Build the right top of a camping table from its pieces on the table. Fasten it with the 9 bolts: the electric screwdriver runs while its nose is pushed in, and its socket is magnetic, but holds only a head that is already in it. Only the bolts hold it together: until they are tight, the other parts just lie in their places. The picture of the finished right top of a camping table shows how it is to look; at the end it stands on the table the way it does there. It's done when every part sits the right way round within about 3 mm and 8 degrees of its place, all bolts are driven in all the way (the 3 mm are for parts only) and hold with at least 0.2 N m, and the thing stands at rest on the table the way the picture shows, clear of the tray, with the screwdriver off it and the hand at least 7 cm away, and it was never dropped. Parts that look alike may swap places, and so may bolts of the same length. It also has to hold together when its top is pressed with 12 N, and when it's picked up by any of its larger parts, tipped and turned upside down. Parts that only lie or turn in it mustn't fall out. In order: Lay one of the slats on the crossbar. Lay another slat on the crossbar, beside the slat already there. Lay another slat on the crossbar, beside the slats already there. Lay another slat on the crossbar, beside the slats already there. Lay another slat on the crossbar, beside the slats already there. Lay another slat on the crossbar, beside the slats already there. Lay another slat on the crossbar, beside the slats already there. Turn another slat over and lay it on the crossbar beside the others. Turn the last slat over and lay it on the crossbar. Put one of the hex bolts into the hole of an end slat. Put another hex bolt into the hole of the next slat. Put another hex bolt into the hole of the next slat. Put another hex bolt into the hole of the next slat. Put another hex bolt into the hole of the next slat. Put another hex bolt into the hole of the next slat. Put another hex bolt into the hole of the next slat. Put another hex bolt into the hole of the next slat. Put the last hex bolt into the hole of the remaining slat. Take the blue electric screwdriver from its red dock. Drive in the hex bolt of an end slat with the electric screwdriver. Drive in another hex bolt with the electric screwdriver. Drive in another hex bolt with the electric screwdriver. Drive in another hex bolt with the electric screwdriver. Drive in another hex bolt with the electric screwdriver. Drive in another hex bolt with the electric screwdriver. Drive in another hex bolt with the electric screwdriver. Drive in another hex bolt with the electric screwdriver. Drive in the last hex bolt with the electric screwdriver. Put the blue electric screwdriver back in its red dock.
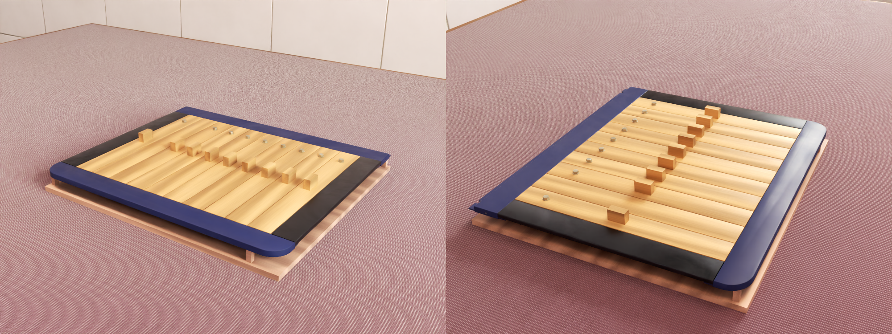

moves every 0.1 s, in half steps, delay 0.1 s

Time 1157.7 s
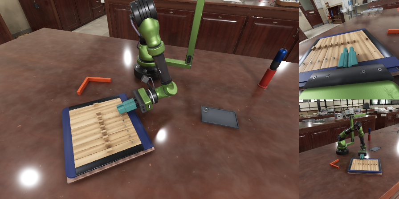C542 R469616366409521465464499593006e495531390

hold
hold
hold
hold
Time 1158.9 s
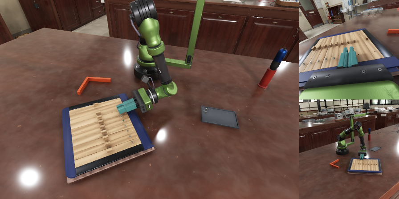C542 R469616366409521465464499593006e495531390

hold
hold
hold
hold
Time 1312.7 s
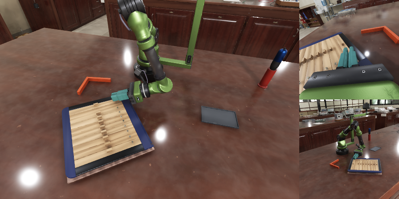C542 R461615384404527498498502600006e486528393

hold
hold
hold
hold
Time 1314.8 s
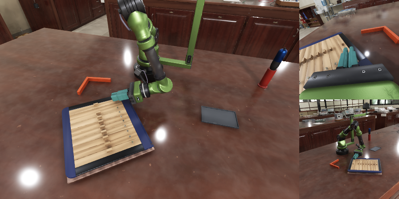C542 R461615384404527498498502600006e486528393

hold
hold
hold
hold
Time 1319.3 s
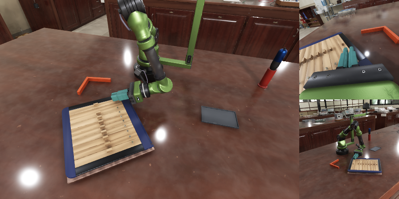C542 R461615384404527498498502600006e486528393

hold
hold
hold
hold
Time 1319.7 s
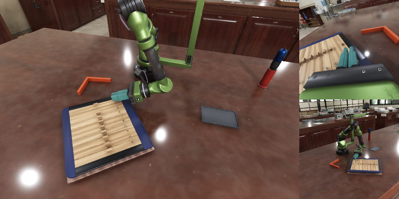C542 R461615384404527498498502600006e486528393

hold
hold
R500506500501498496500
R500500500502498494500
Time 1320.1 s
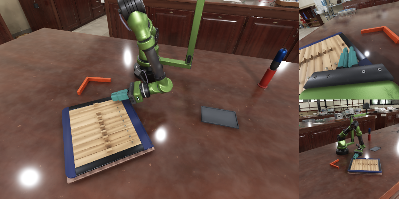C542 R461615384404527498498502600006e486528393

R500498500
R499496502500500494500
hold
hold
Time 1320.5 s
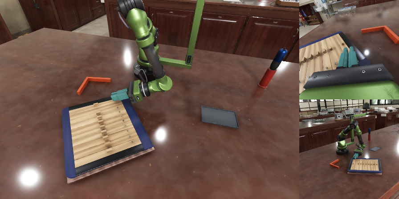C542 R461614384405531497497501600006e485526395

hold
R500502500
R500504500
R500504500
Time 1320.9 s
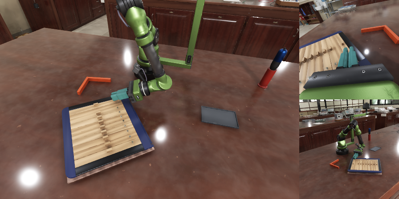C542 R461614384405532497497501600006e484526395

R500504500
hold
R499504502
hold
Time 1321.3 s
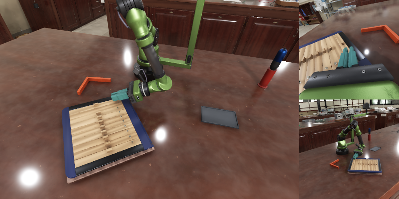C542 R461615385405531497497501600006e484526395

hold
hold
hold
hold
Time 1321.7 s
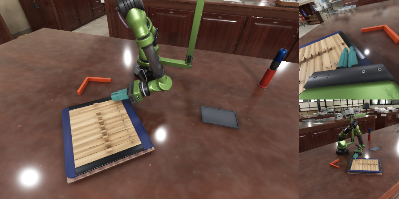C542 R461615385405531497497501600006e484526395

hold
hold
hold
hold
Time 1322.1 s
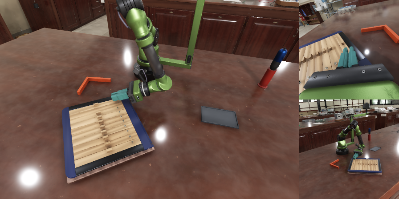C542 R461615385405531497497501600006e484526395

hold
hold
hold
hold
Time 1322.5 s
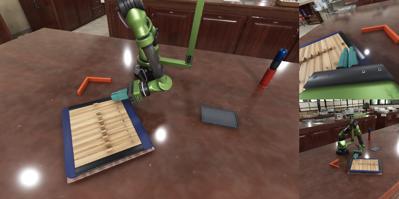C542 R461615385405531497497501600006e484526395

hold
hold
hold
hold
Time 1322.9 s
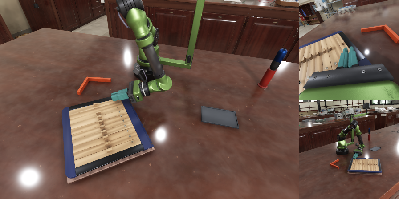C542 R461615385405531497497501600006e484526395

hold
hold
hold
hold
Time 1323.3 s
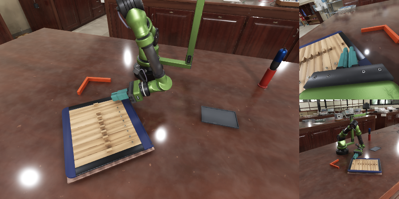C542 R461615385405531497497501600006e484526395

hold
hold
hold
hold
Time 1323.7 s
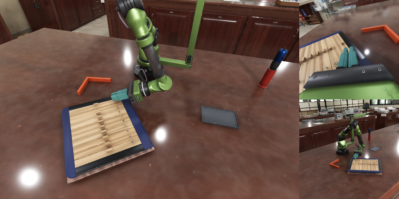C542 R461615385405531497497501600006e484526395

hold
hold
hold
hold
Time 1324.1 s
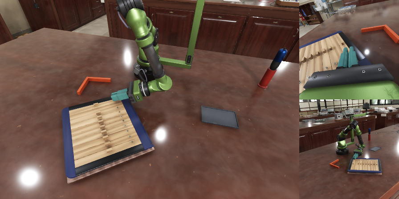C542 R461615385405531497497501600006e484526395

hold
hold
hold
hold
hold
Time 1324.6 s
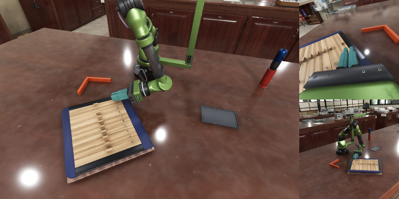C542 R461615385405531497497501600006e484526395

hold
hold
hold
hold
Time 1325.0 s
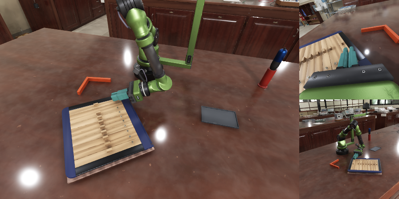C542 R461615385405531497497501600006e484526395

hold
hold
hold
hold
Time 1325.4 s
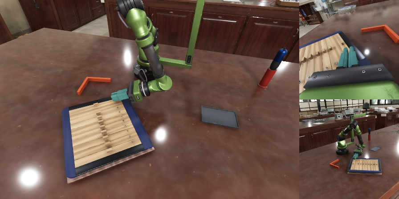C542 R461615385405531497497501600006e484526395

hold
hold
hold
hold
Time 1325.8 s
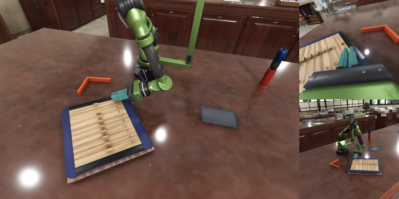C542 R461615385405531497497501600006e484526395

hold
hold
hold
hold
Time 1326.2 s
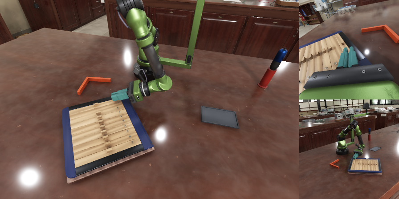C542 R461615385405531497497501600006e484526395

hold
hold
hold
hold
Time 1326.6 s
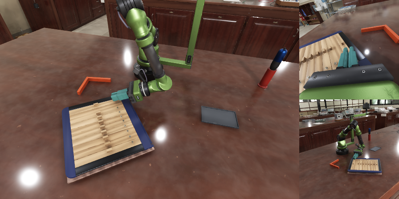C542 R461615385405531497497501600006e484526395

hold
hold
hold
hold
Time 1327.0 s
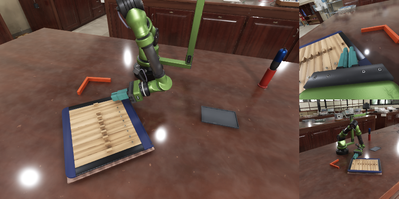C542 R461615385405531497497501600006e484526395

hold
hold
hold
hold
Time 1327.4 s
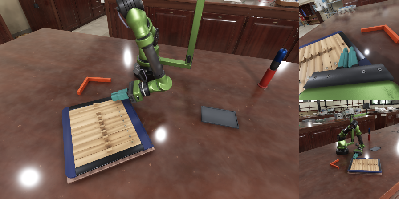C542 R461615385405531497497501600006e484526395

hold
hold
hold
hold
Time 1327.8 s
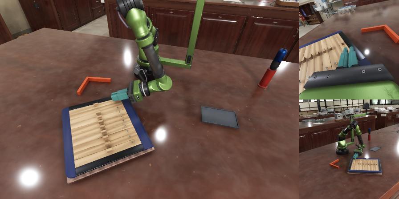C542 R461615385405531497497501600006e484526395

hold
hold
hold
hold
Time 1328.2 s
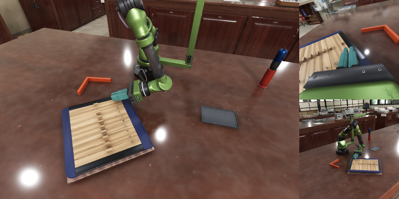C542 R461615385405531497497501600006e484526395

hold
hold
hold
hold
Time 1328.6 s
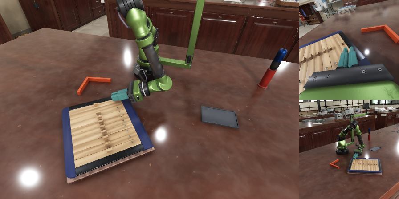C542 R461615385405531497497501600006e484526395

hold
hold
hold
hold
hold
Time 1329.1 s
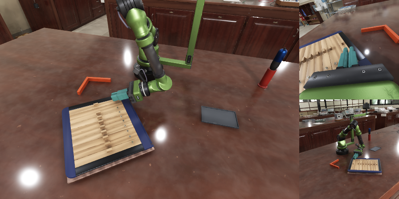C542 R461615385405531497497501600006e484526395

hold
hold
hold
hold
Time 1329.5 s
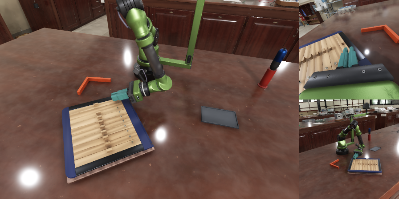C542 R461615385405531497497501600006e484526395

hold
hold
hold
hold
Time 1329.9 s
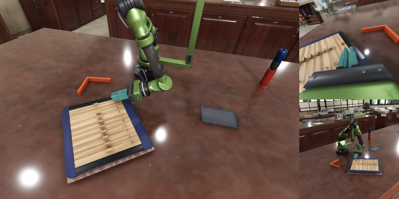C542 R461615385405531497497501600006e484526395

hold
hold
hold
hold
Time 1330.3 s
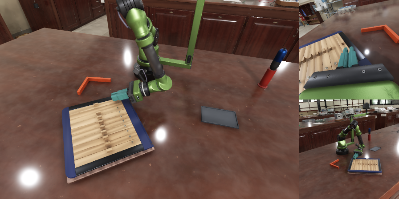C542 R461615385405531497497501600006e484526395

hold
hold
hold
hold
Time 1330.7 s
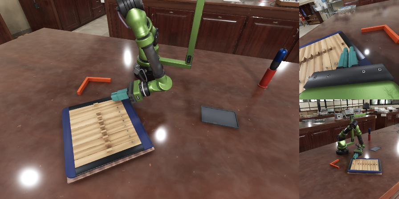C542 R461615385405531497497501600006e484526395

hold
hold
hold
hold
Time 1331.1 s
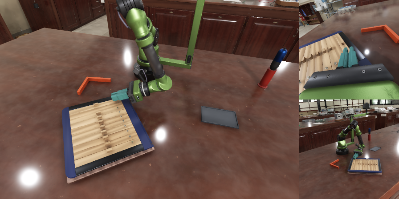C542 R461615385405531497497501600006e484526395

R500502500502500501500
R500498500504500501500
R498496499503500503500
R498496499
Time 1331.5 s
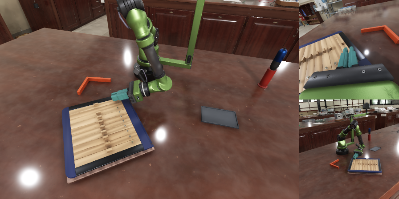C542 R461615385405530497497500600006e485526395

R500498500501498503500
hold
R502502501
hold
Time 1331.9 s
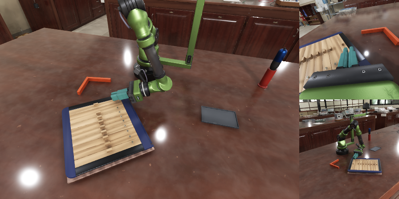C542 R461614384404529496496499600006e486526394

R500504500
hold
R500504500
R500504500
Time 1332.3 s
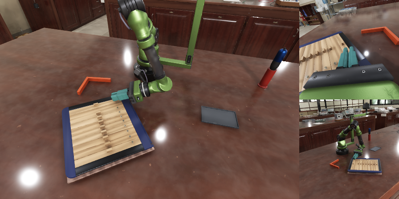C542 R461615385404529497496499600006e486527394

R500504500
hold
hold
hold
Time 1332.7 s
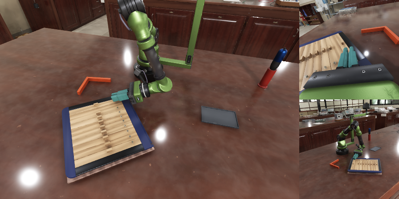C542 R461615385404529497496499600006e486528393

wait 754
R500500500500500500514
R500500500500500500505
hold
hold
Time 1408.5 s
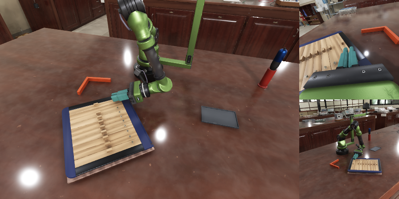C542 R461615385404529497496499600007e486528393

R500498500
R501492498
R501480498
R498464499e495470524
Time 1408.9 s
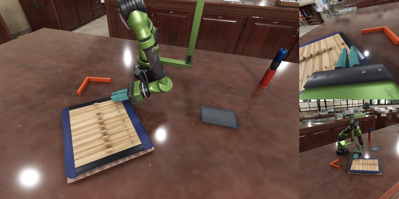C542 R461615384404529496496499600011e486527394

R507448498501500498504
R527434495501500492500
R554434488502498484500
R580448480502496477500e515450557
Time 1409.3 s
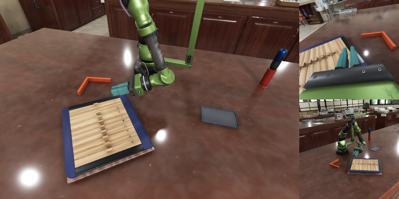C542 R463604384405531497496499600011e486517402

R596464476501494473503
R603476474503494469500
R607484475504494467503e510490512
R611490481504494467500
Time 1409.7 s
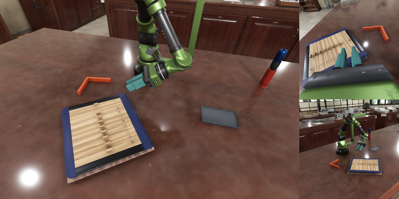C542 R482596379413549494492499600018e490509412

R614492491505494468503
R614494502506492466500e507502494
R613494512504492465503
R609492521504494465500
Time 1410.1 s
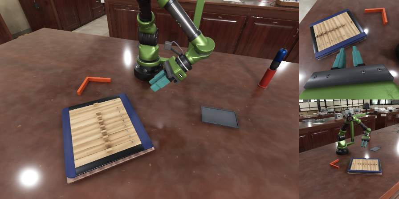C542 R509593378430571491485498599028e493509412

R610492530506494466503e503506491
R608492536506494466500
R606492541505494468503
R606490543507494469500e509514480
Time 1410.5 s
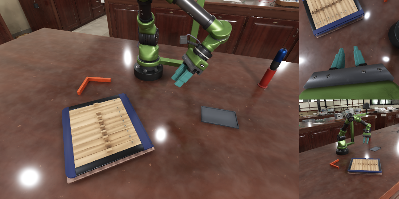C542 R529592383447584491481498598030e494509411

R606490541508494467503
R606490541508496467500
R607490539508496467503e521522472
R609490540508494467500
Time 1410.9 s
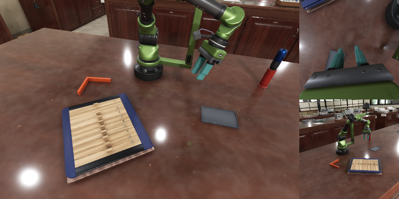C542 R552589392468595494476498597036e497512407

R609490540509494469503
R610490536509494469500e537530469
R614492533510494467503
R616494532510496467500
